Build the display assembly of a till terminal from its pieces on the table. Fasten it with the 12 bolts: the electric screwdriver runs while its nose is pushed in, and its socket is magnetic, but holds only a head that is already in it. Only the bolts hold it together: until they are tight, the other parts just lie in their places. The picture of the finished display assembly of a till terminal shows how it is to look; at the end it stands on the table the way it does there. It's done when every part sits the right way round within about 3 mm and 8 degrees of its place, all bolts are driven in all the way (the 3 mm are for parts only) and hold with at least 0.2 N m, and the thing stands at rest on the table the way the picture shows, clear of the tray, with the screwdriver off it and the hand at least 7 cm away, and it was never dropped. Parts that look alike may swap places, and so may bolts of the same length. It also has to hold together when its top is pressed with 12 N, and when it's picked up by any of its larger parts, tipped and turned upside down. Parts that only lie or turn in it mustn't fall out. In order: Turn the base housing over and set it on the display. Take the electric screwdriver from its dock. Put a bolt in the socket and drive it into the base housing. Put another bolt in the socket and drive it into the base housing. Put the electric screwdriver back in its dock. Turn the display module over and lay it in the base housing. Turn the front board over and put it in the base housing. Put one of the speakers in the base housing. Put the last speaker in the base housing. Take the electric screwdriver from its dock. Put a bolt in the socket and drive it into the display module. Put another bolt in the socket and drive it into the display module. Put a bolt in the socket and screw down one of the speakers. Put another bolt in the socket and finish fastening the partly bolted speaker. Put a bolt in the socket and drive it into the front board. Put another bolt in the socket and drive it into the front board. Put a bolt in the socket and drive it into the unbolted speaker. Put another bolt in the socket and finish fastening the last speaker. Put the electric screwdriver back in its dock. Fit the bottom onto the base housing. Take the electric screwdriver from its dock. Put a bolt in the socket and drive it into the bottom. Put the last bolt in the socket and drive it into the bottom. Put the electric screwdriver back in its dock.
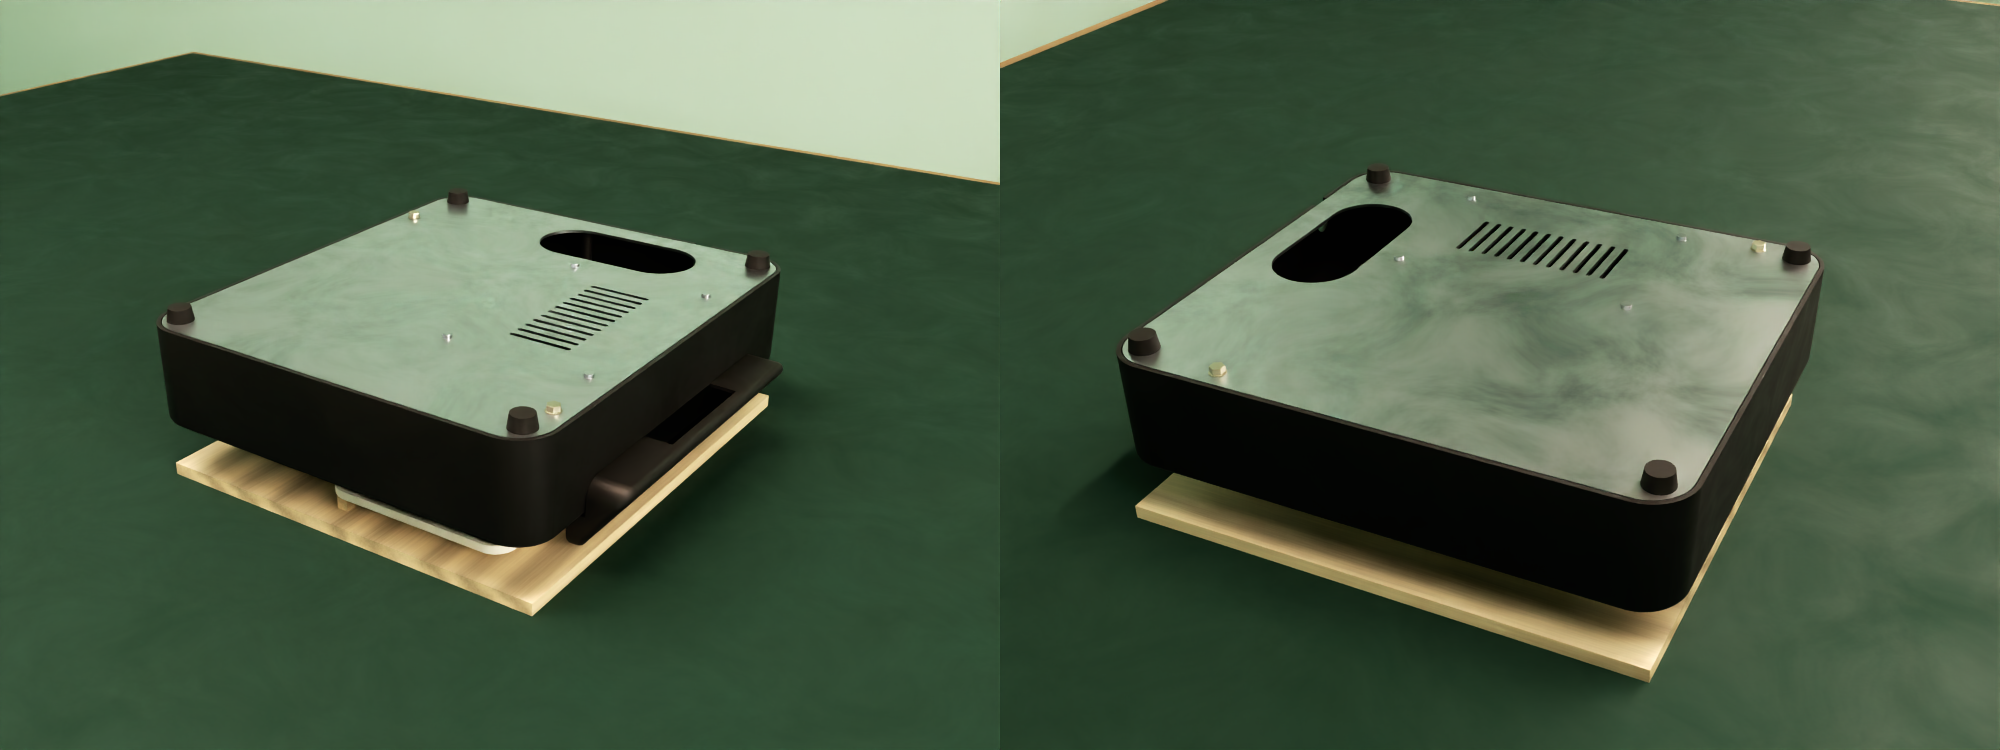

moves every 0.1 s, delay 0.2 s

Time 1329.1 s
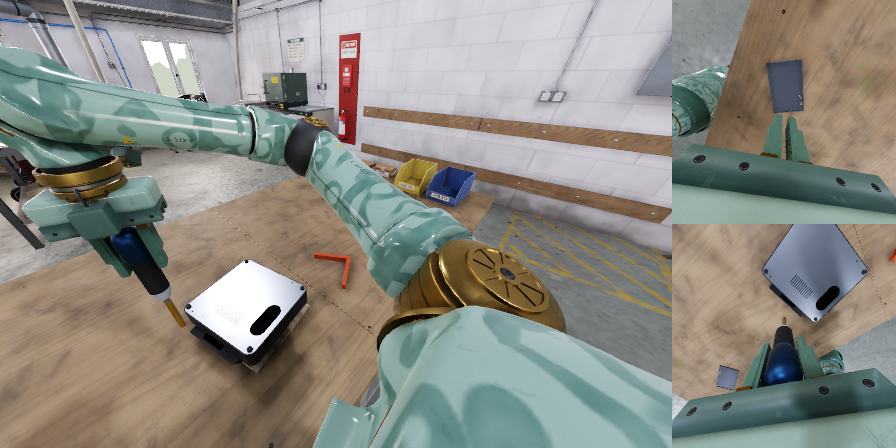C534 R429562312500600500591500542035e490526346 L377592208501600500411501545007e405536141 E436534

hold
hold
hold
hold
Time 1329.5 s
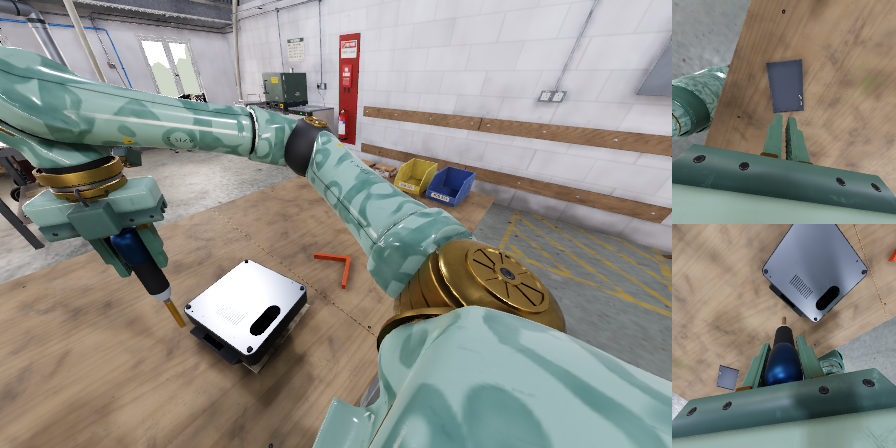C533 R429562312500600500591500542035e490526346 L377592208501600500411501545007e405536141 E436534

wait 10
E501501
E515506
E542517
E576531
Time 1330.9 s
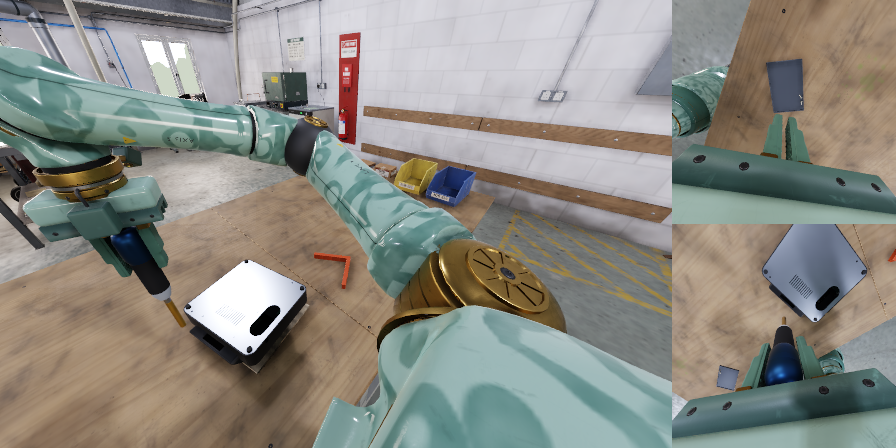C534 R429562312500600500591500542035e490526346 L377592208501600500411501546007e404536141 E437534

E608543
E630552
E638555
E630552
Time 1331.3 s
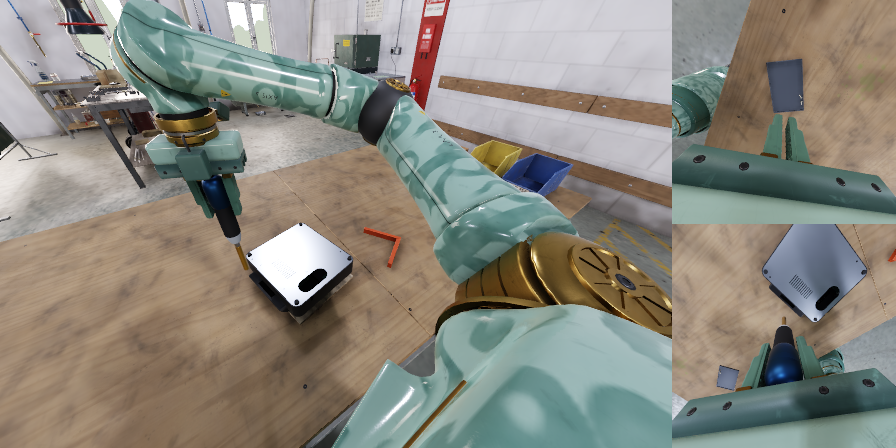C541 R460560331500600500599500511035e529523344 L377589250501600499430501572007e382533178 E455541

E609544
E575530
hold
hold
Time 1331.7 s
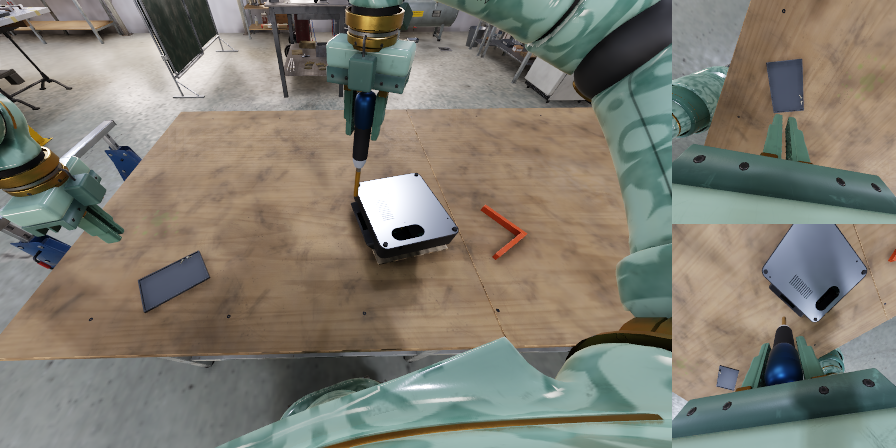C553 R518555340500600500591500458035e583519316 L405585312501600499477501597007e372529248 E486554

hold
hold
hold
hold
hold
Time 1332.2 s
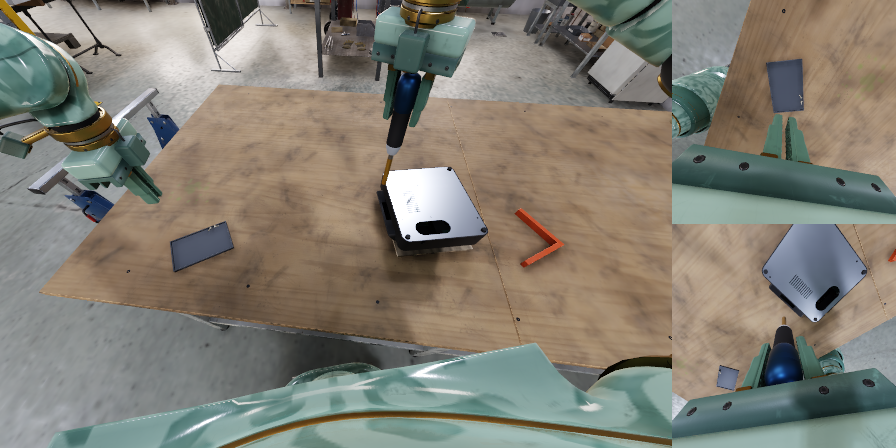C556 R528555339500600500587500450035e591518308 L413584322500600499486501599007e374529261 E491556

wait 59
L500499499500500500503
L500501500500503500500
L500503501500508500500
L500508502500516500500
L499513503500526500500
